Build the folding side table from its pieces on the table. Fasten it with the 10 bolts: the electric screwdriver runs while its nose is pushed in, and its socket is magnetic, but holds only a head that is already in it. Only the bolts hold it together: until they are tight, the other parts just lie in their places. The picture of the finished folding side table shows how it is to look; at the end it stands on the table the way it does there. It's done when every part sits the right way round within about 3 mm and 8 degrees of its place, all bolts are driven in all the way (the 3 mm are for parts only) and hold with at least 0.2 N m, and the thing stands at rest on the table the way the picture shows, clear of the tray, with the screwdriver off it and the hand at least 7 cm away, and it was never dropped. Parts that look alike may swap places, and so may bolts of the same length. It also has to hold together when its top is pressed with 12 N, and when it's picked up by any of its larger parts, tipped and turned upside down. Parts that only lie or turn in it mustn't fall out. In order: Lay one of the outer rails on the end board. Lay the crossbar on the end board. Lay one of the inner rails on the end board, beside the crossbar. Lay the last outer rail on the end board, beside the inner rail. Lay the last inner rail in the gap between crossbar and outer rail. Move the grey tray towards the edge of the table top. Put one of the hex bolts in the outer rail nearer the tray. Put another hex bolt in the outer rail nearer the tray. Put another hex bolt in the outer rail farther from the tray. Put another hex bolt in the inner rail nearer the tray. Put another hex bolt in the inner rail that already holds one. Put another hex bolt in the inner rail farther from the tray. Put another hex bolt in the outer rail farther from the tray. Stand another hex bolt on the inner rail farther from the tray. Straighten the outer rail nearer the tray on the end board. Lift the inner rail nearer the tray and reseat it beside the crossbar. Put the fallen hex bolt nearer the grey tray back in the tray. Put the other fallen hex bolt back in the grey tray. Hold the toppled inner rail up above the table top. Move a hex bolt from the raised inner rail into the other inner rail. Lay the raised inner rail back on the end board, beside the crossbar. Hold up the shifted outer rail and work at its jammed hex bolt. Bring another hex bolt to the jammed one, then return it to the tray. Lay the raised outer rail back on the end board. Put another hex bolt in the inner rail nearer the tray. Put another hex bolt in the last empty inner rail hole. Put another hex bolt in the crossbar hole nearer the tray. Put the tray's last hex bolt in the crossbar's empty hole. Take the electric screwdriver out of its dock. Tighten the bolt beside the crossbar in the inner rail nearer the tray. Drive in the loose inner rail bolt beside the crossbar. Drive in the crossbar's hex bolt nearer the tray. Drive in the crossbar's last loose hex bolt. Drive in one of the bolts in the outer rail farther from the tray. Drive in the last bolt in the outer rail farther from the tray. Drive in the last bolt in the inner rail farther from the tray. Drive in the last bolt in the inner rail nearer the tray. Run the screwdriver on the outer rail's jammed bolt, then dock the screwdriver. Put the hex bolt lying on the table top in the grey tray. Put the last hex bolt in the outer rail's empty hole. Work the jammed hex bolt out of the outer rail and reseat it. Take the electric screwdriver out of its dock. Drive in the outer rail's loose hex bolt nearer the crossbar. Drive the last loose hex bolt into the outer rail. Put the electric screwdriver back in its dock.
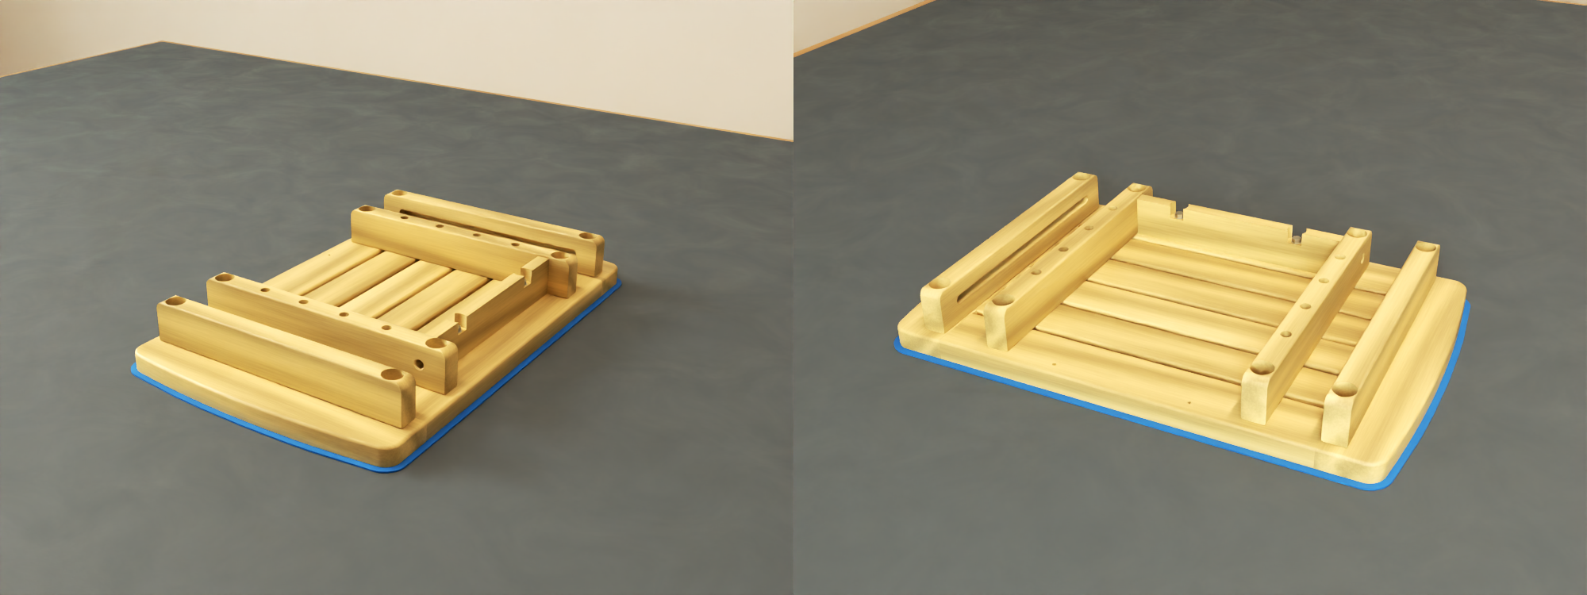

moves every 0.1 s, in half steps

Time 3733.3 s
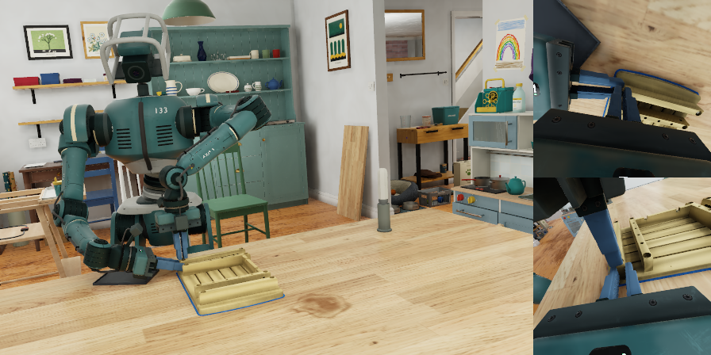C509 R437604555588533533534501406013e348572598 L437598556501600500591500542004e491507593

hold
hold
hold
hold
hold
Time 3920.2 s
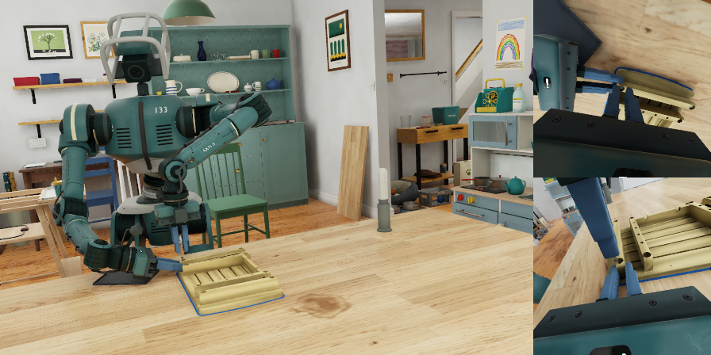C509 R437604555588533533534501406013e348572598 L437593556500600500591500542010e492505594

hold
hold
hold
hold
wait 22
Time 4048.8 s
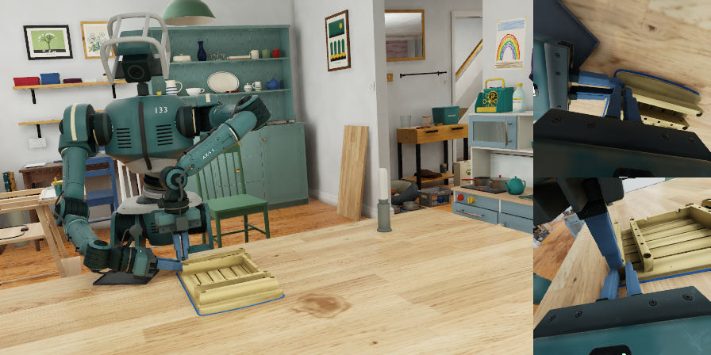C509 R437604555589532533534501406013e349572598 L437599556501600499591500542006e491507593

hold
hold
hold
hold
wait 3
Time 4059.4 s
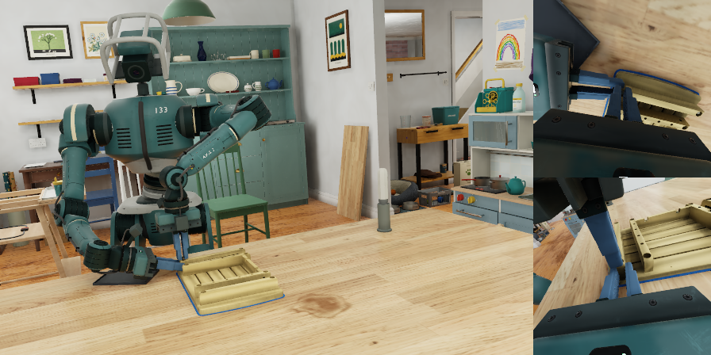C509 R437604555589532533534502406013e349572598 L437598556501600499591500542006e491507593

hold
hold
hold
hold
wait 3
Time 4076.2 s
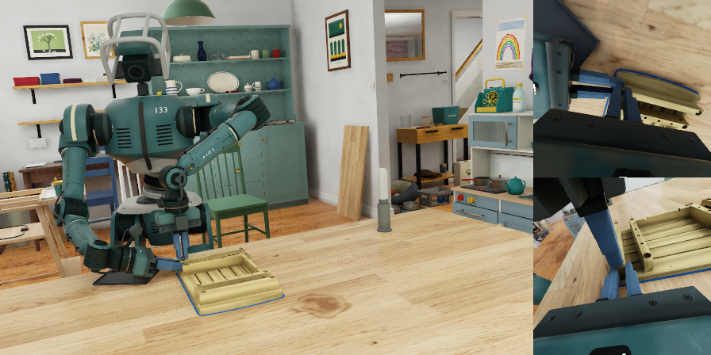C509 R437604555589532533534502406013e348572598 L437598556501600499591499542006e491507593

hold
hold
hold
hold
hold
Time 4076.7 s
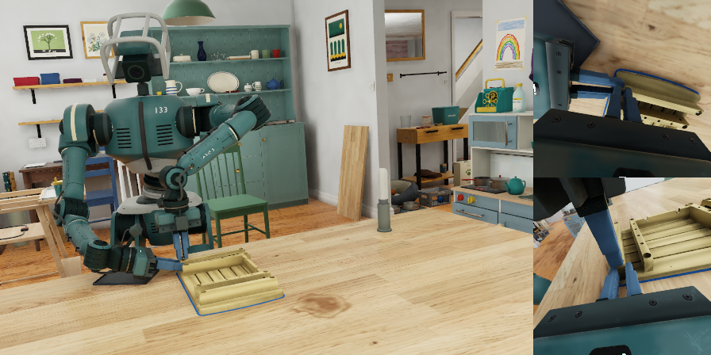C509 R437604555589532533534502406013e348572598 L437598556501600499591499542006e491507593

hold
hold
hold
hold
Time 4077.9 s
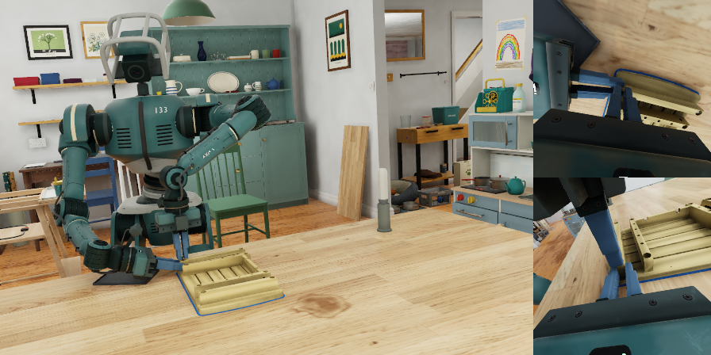C509 R437604555589532533534502406013e348572598 L437598556501600499591500542006e491507593

hold
hold
hold
hold
hold
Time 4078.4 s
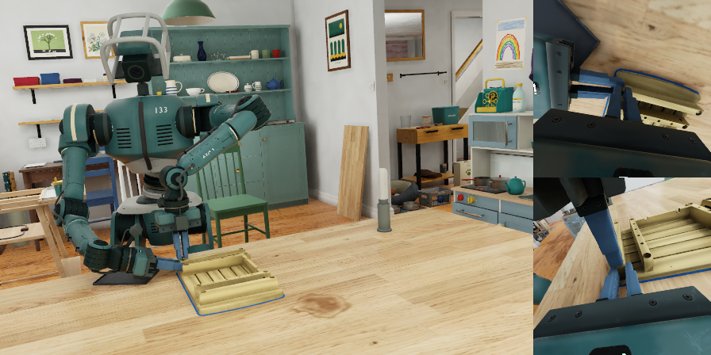C509 R437604555589532533534502406013e348572598 L437598556501600499591500542006e491507593

hold
hold
hold
hold
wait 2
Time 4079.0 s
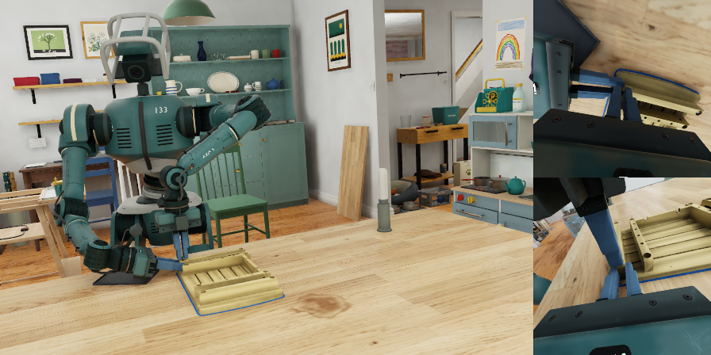C509 R437604555589532533534502406013e348572598 L437598556501600499591499542006e491507593

hold
hold
hold
hold
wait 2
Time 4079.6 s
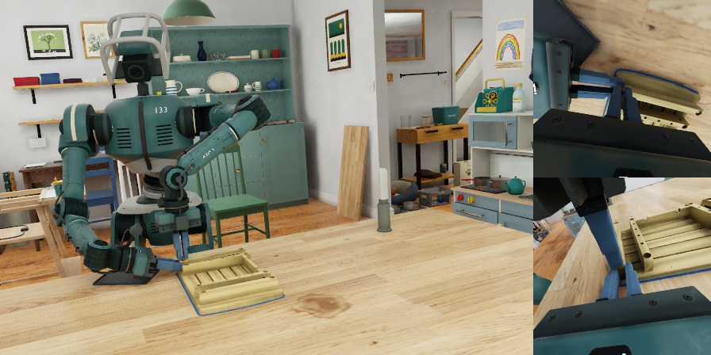C509 R437604555589532533534502406013e348572598 L437598556501600499591500542006e491507593

hold
hold
hold
hold
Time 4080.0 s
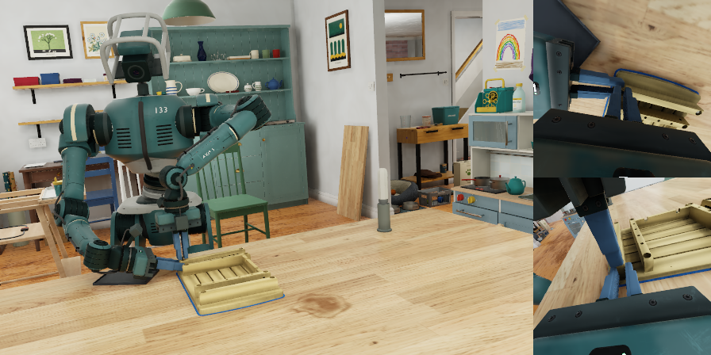C509 R437604555589532533534502406013e348572598 L437598556501600499591499542006e491507593

hold
hold
hold
hold
hold
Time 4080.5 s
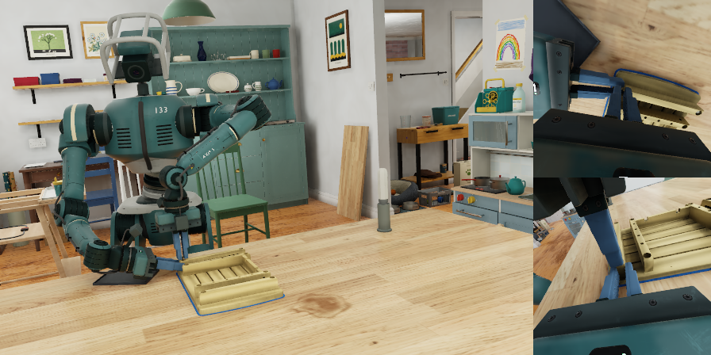C509 R437604555589532533534502406013e348572598 L437598556501600499591499542006e491507593

hold
hold
hold
hold
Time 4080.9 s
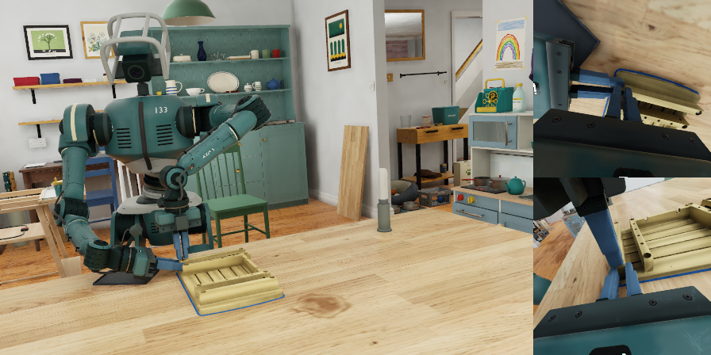C509 R437604555589532533534501406013e348572598 L437598556501600499591499542006e491507593

hold
hold
hold
hold
hold
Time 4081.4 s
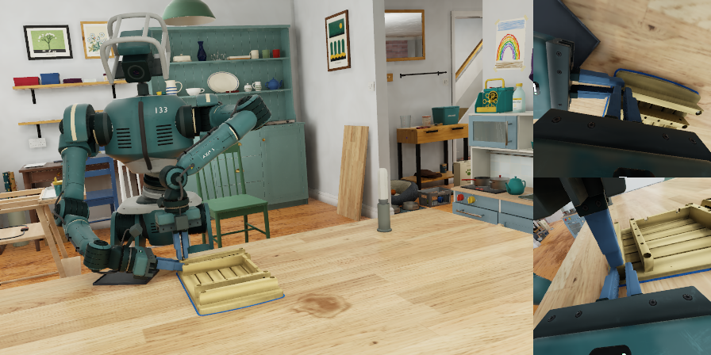C509 R437604555589532533534501406013e348572598 L437598556501600499591499542006e491507593

hold
hold
hold
hold
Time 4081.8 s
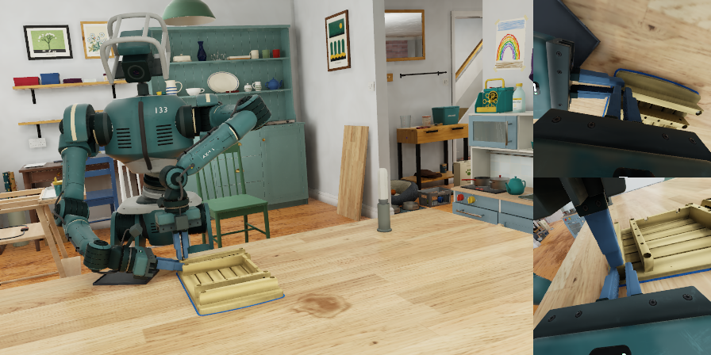C509 R437604555589532533534501406013e348572598 L437598556501600499591500542006e491507593

hold
hold
hold
hold
hold
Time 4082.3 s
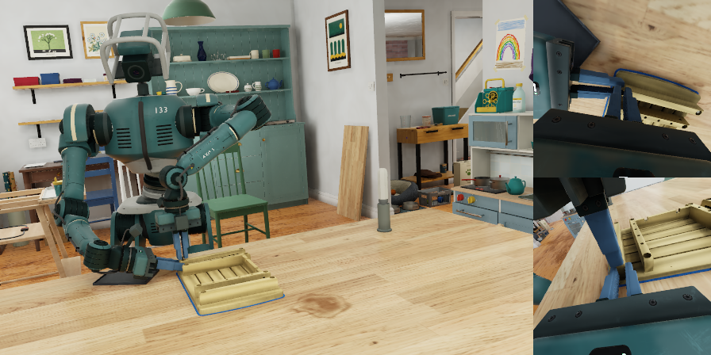C509 R437604555589532533534501406013e348572598 L437598556501600499591499542006e491507593

hold
hold
hold
hold
hold
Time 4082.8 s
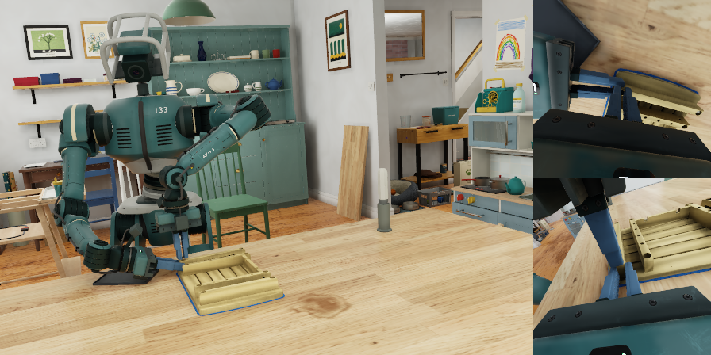C509 R437604555589532533534501406013e348572598 L437598556501600499591499542006e491507593

hold
hold
R498516503
hold
L499494502
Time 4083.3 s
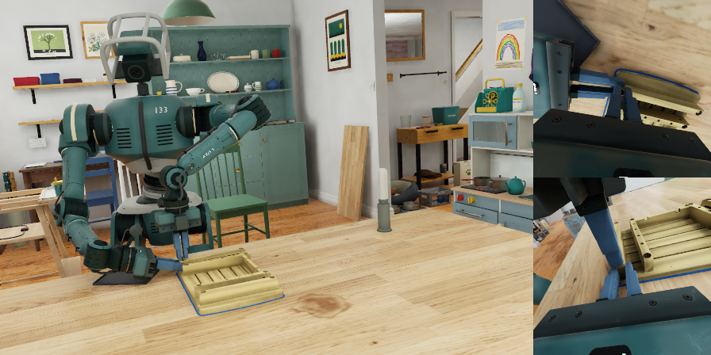C509 R437604555589532533534501406013e348572598 L437598556501600499591499542006e491507593

hold
hold
hold
hold
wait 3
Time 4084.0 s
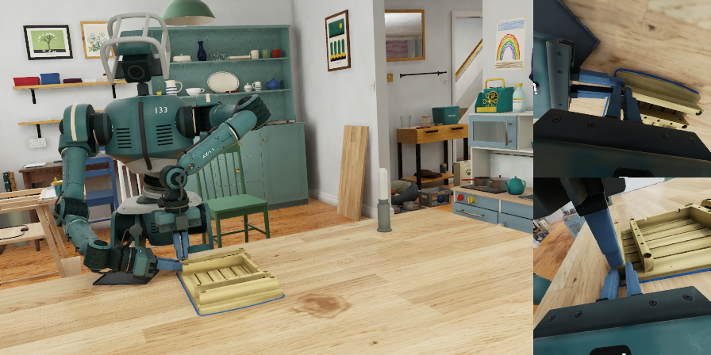C509 R437604555589532533534501406013e348572598 L437598556501600499591500542006e491507593

hold
hold
R497516500
hold
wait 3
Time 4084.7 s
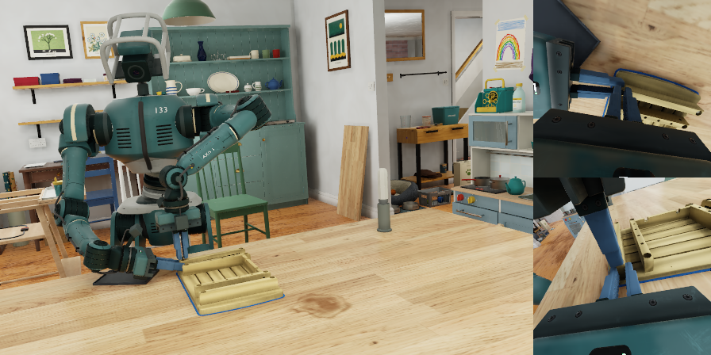C509 R437604555589532533534501406013e349572598 L437598556501600499591500542006e491507593

hold
hold
hold
hold
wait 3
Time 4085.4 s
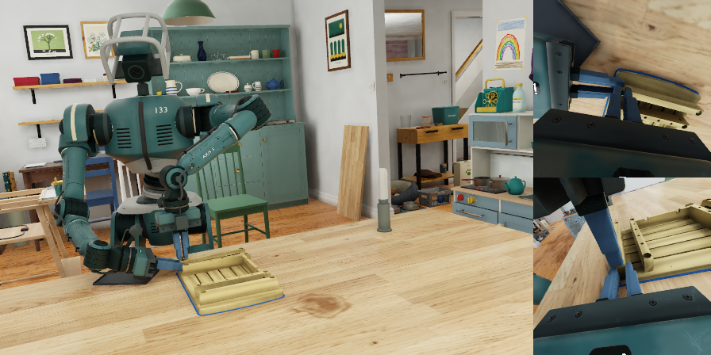C509 R437604555589532533534501406013e349572598 L437598556501600499591500542006e491507593

hold
hold
hold
hold
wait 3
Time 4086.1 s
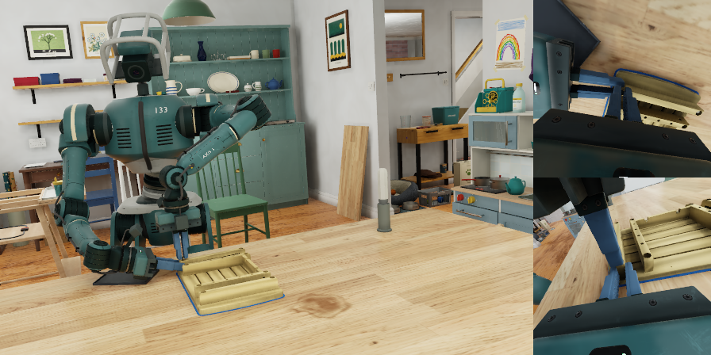C509 R437604555589532533534501406013e349572598 L437598556501600499591500542006e491507593

hold
hold
hold
hold
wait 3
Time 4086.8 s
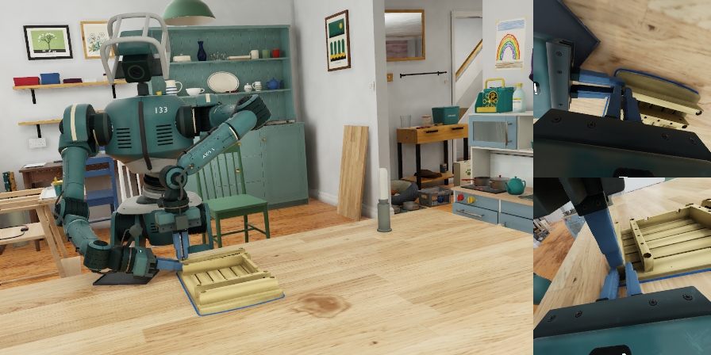C509 R437604555589532533534501406013e349572598 L437598556501600499591500542006e491507593

hold
hold
hold
hold
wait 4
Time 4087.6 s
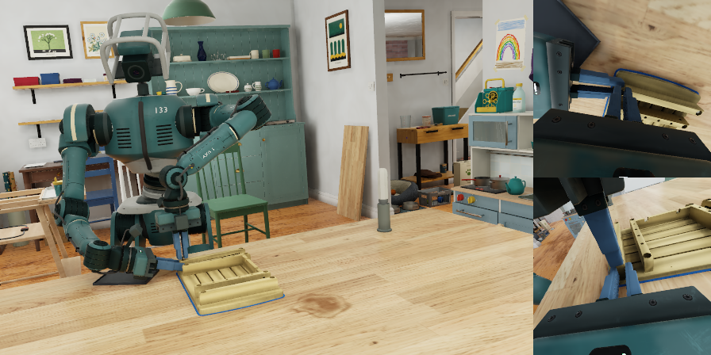C509 R437604555589532533534501406013e349572598 L437598556501600499591500542006e491507593

hold
hold
hold
hold
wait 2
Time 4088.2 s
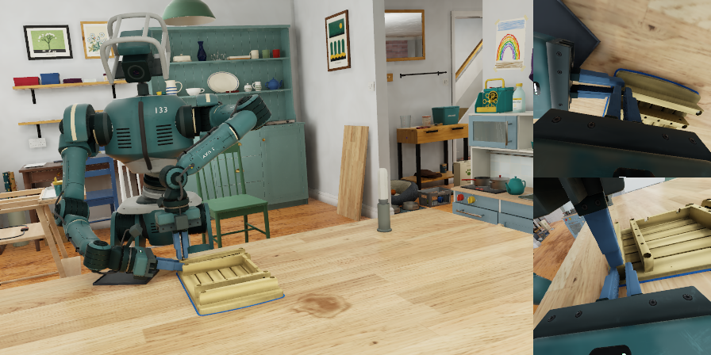C509 R437604555589532533534501406013e349572598 L437598556501600499591500542006e491507593

hold
hold
hold
hold
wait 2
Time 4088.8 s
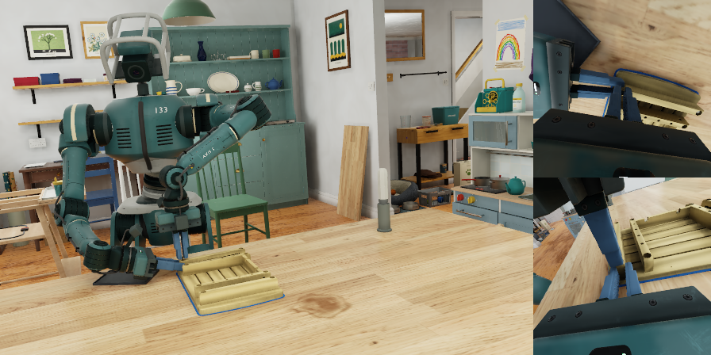C509 R437604555589532533534501406013e349572598 L437598556501600499591500542006e491507593

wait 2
R496516502
hold
L500496500
hold
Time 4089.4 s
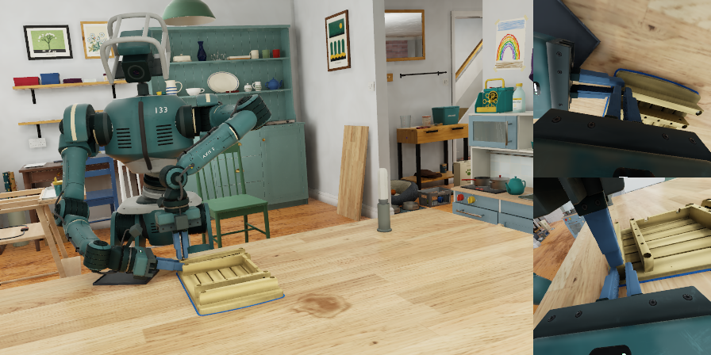C509 R437604555589532533534501406013e349572598 L437598556501600499591500542006e491507593

hold
hold
hold
hold
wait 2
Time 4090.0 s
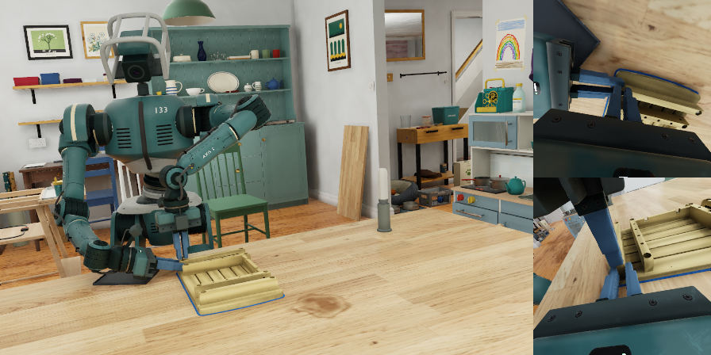C509 R437604555589532533534502406013e349572598 L437598556501600499591500542006e491507593

hold
hold
hold
hold
hold
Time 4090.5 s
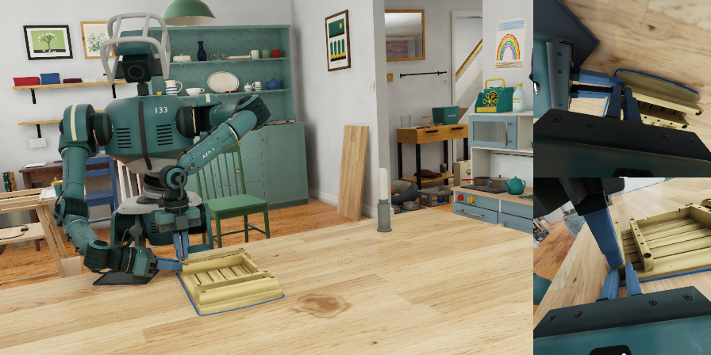C509 R437604555589532533534502406013e349572598 L437598556501600499591500542006e491507593

hold
hold
hold
hold
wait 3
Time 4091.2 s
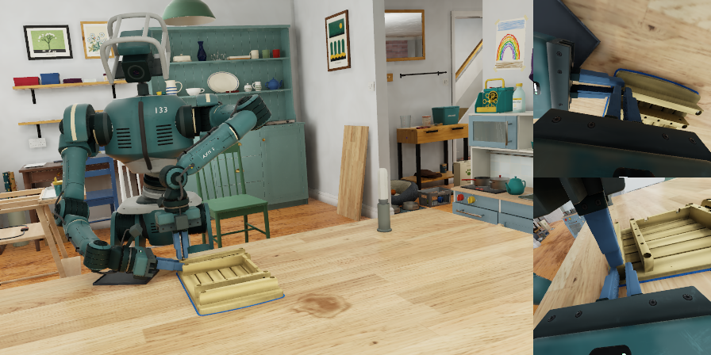C509 R437604555589532533534501406013e349572598 L437598556501600499591500542006e491507593

hold
hold
hold
hold
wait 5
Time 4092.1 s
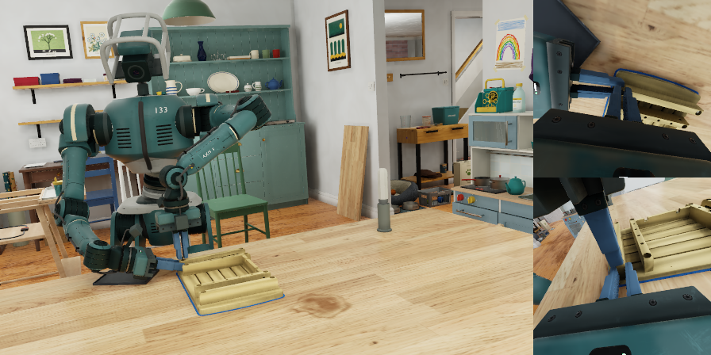C509 R437604555589532533534501406013e349572598 L437598556501600499591500542006e491507593

hold
hold
hold
hold
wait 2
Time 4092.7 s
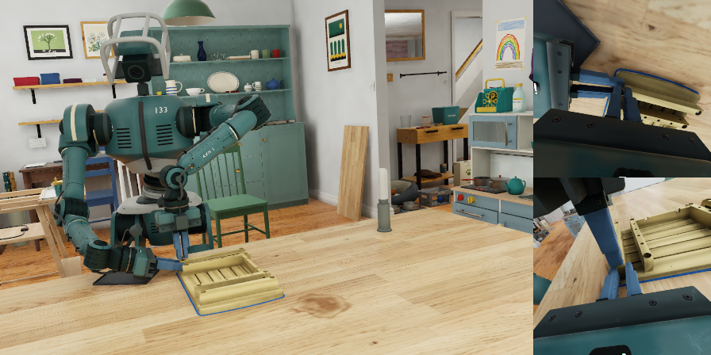C509 R437604555589532533534501406013e349572598 L437598556501600499591500542006e491507593

hold
hold
hold
hold
hold
